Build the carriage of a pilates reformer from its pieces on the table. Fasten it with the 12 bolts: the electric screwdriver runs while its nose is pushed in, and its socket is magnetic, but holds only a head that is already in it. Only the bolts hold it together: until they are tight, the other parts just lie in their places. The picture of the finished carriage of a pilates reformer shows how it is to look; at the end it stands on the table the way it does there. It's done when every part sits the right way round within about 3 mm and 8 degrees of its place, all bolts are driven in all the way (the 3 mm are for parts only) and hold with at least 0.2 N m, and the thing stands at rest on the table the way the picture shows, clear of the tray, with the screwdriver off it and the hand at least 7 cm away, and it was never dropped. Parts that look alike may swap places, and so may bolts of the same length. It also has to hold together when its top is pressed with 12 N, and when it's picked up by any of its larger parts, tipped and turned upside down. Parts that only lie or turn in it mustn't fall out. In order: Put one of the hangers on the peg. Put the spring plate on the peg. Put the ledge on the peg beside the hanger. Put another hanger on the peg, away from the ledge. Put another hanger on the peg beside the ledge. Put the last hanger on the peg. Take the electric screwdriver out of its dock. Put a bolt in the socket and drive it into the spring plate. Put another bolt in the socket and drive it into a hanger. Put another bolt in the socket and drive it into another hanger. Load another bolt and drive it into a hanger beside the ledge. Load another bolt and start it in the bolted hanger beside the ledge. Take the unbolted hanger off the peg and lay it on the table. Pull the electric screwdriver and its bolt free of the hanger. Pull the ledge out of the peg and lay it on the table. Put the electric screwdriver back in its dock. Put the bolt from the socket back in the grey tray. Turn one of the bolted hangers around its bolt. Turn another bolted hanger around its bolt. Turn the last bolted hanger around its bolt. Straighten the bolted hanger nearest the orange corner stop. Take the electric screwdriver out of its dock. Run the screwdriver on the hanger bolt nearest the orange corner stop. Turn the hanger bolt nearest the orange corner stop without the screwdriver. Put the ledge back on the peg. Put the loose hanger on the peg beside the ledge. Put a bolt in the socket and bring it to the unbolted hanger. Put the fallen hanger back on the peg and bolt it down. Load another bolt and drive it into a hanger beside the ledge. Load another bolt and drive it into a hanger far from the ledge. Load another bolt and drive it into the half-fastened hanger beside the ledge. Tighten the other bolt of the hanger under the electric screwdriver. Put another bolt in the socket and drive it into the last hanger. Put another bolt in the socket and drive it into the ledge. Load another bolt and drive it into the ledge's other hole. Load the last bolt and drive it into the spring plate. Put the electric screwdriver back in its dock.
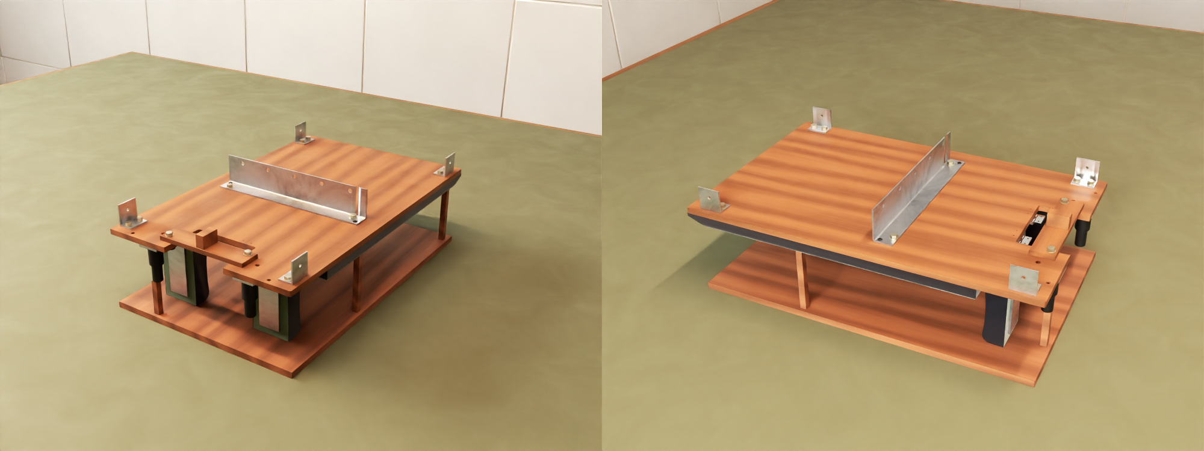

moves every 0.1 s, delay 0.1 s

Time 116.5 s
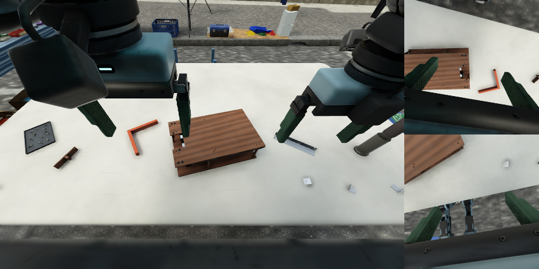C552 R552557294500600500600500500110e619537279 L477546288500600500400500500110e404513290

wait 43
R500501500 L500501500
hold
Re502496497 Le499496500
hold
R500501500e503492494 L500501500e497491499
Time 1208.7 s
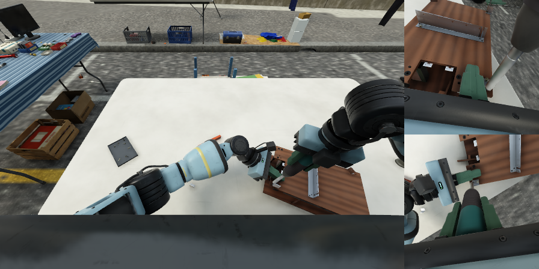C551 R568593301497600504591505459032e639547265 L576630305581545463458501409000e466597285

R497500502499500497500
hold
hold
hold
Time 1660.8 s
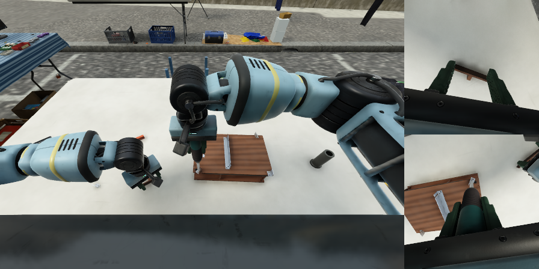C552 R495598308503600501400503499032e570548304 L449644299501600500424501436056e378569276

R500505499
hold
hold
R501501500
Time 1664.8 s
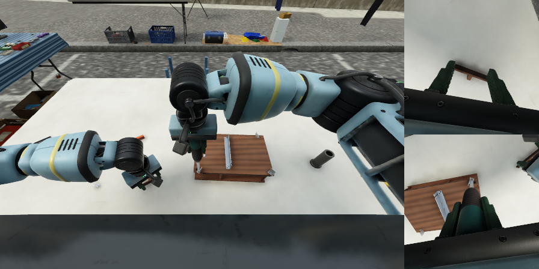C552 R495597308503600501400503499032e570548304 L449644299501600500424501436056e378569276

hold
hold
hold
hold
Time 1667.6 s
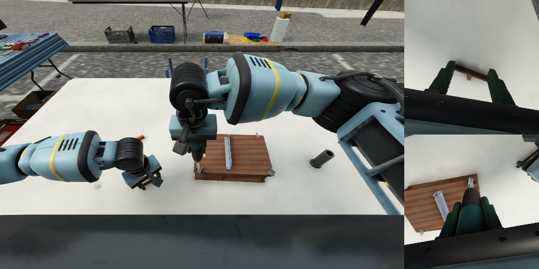C552 R495597308503600501400503499032e570548304 L449644299501600500424501436056e378569276

hold
hold
hold
hold
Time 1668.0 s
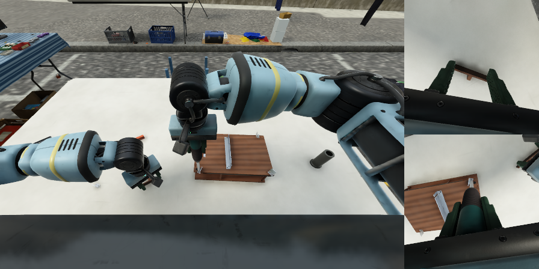C552 R495597308503600501400503499032e570548304 L449644299501600500424501436056e378569276

hold
hold
hold
hold
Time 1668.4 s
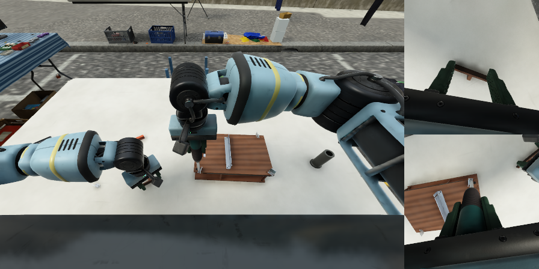C552 R495597308503600501400503499032e570548304 L449644299501600500424501436056e378569276

hold
hold
hold
hold
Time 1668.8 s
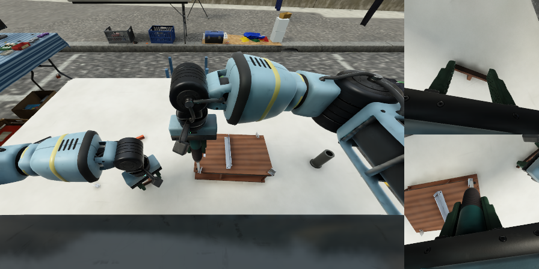C552 R495597308503600501400503499032e570548304 L449644299501600500424501436056e378569276

hold
hold
hold
hold
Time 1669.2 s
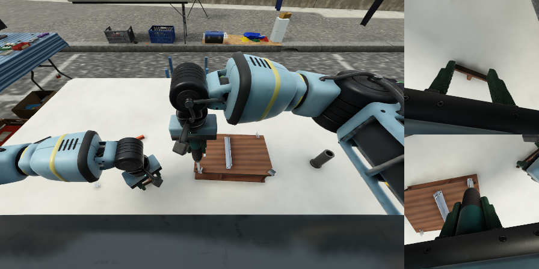C552 R495597308503600501400503499032e570548304 L449644299501600500424501436056e378569276

hold
hold
hold
hold
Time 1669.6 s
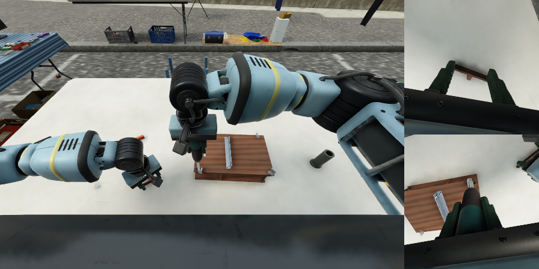C552 R495597308503600501400503499032e570548304 L449644299501600500424501436056e378569276

hold
hold
hold
hold
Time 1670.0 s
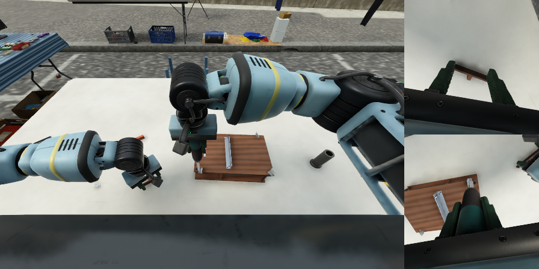C552 R495597308503600501400503499032e570548304 L449644299501600500424501436056e378569276

hold
hold
hold
R500498500
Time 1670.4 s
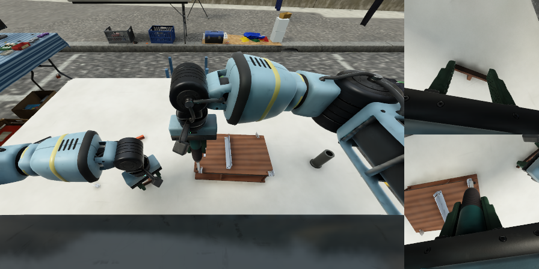C552 R495597308503600501400503499032e570548304 L449644299501600500424501436056e378569276

R500496500
R500493500
R500489500500500501500
R500485500499500501500
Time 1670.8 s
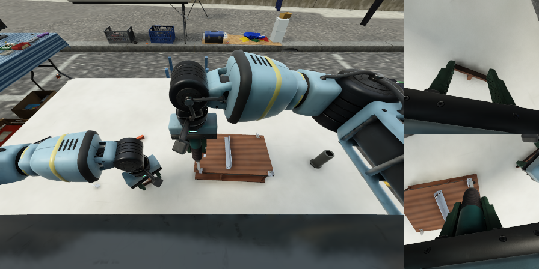C552 R495594308503600501400503499032e570547304 L449644299501600500424501436056e378569276

R503485499499500501500
R504487499499500501500
R505493499
R504497499
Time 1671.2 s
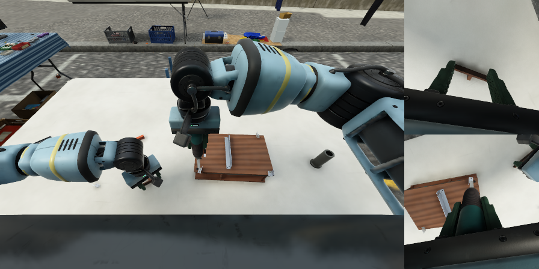C552 R496590307501600500400501499032e572545304 L449644299501600500424501436056e379569276

R503499499
hold
hold
hold
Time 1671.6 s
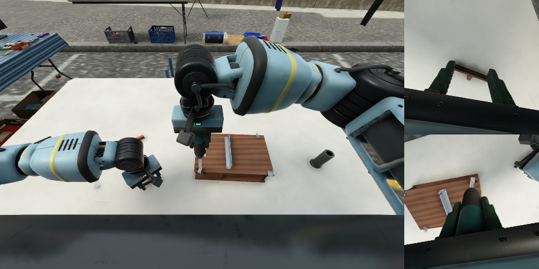C552 R497590307501600500400501499032e573545304 L449644299501600500424501436056e378569276

hold
hold
hold
R499499500500500501500
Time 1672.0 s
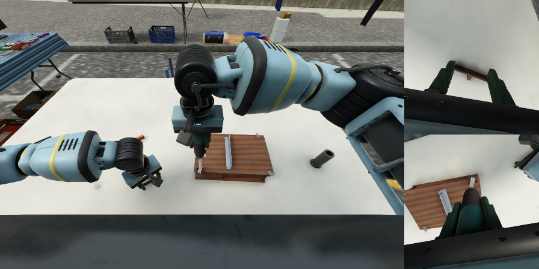C552 R497590307502600500400502499032e573545304 L449644299501600500424501436056e378569276

hold
hold
hold
hold
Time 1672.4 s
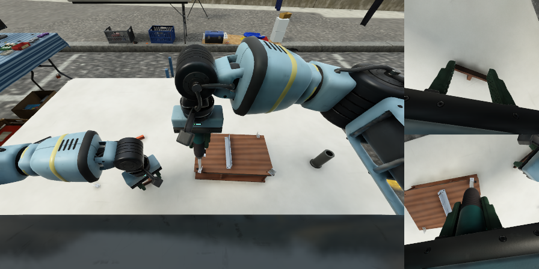C552 R497590307501600500400501499032e573545304 L449644299501600500424501436056e378569276

hold
hold
hold
hold
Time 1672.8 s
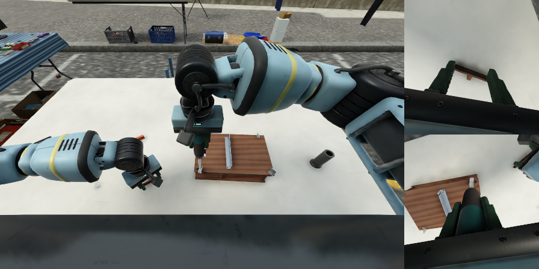C552 R497590307501600500400501499032e573545304 L449644299501600500424501436056e378569276

hold
hold
hold
hold
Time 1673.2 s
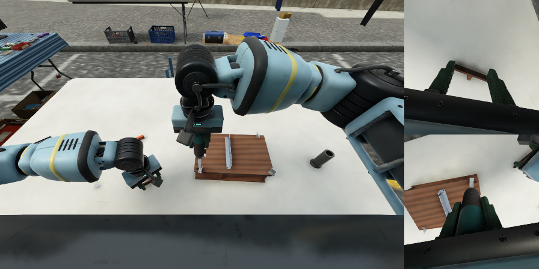C552 R497590307501600500400501499032e573545304 L449644299501600500424501436056e378569276

hold
hold
hold
hold
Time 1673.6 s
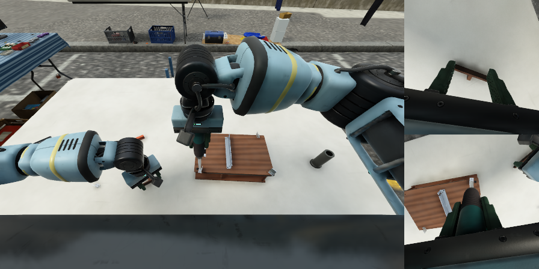C552 R497590307501600500400501499032e573545304 L449644299501600500424501436056e378569276

hold
hold
hold
hold
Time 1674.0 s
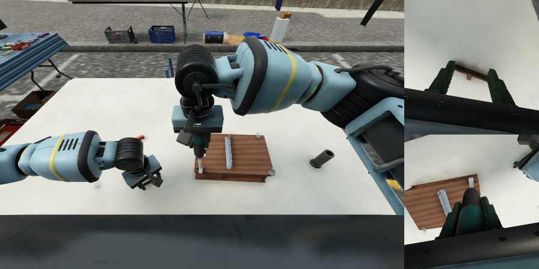C552 R497590307501600500400501499032e573545304 L449644299501600500424501436056e378569276

hold
hold
hold
hold
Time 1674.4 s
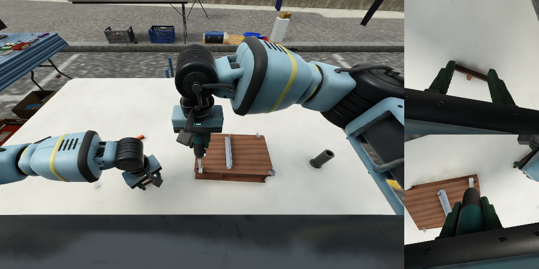C552 R497590307501600500400501499032e573545304 L449644299501600500424501436056e378569276

hold
hold
hold
hold
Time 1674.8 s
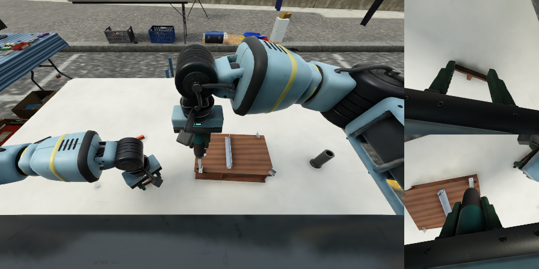C552 R497590307501600500400501499032e573545304 L449644299501600500424501436056e378569276

hold
hold
hold
hold
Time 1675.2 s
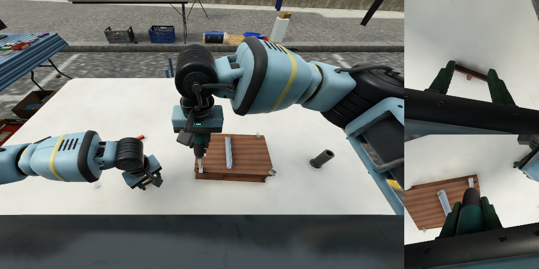C552 R497590307501600500400501499032e573545304 L449644299501600500424501436056e378569276

hold
hold
hold
hold
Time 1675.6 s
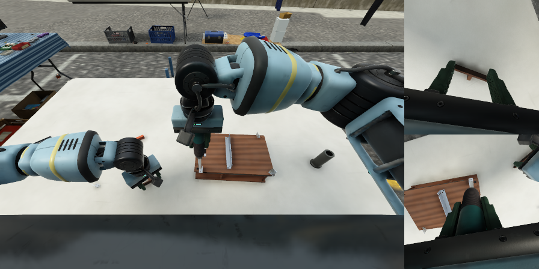C552 R497590307501600500400501499032e573545304 L449644299501600500424501436056e378569276

hold
hold
hold
hold
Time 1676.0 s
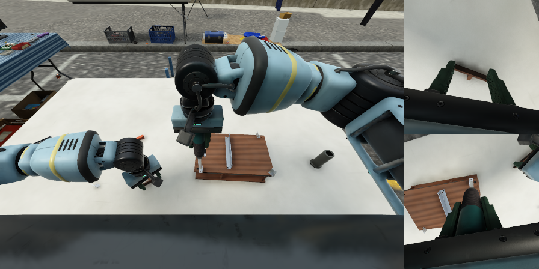C552 R497590307501600500400501499032e573545304 L449644299501600500424501436056e378569276

hold
hold
hold
hold
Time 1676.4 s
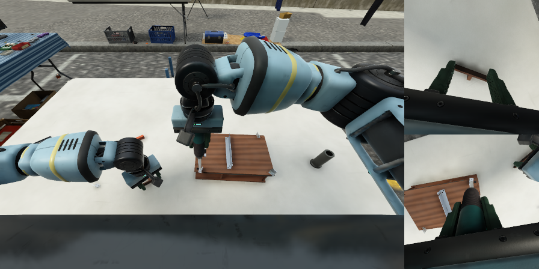C552 R497590307501600500400501499032e573545304 L449644299501600500424501436056e378569276

hold
hold
hold
hold
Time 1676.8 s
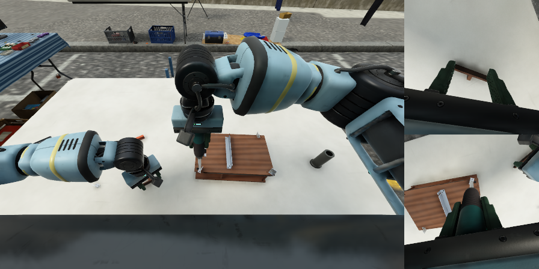C552 R497590307501600500400501499032e573545304 L449644299501600500424501436056e378569276

hold
hold
hold
hold
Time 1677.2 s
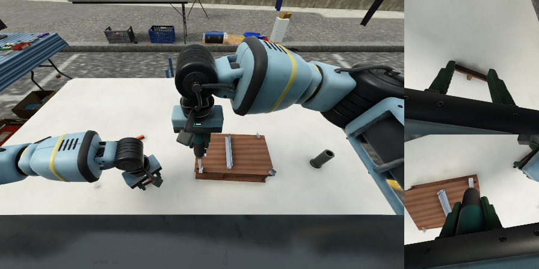C552 R497590307501600500400501499032e573545304 L449644299501600500424501436056e378569276

hold
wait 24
L500500500500500500460
R502495500 L500496500500500500460
R504491501 L500492500500500500462
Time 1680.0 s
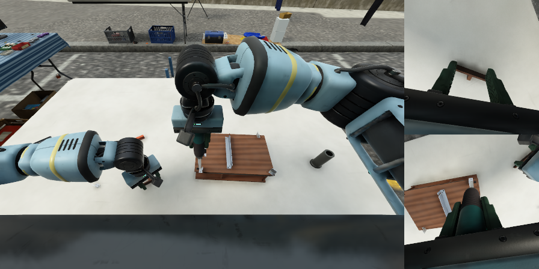C552 R497589307501600500400501499032e573545304 L449643299501600500424501436029e378568276

R513489503 L504486500500504500500
R525492505 L509481501500510500500
R539495508 L515480504500518500500
R548497510 L521483504500526500500
